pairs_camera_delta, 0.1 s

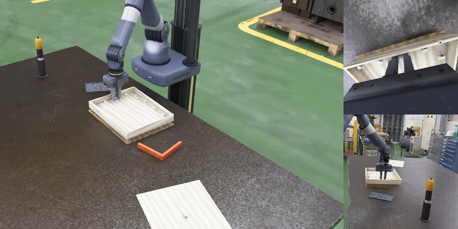R -265 -84 2005, -6 84 54, 77 -30 56, 16. Base. Camera 1062, 5 -84 -54

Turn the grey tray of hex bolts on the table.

position x=+0 y=-9 z=-6 | base forward=+0 left=+0 turn_left=+0.0
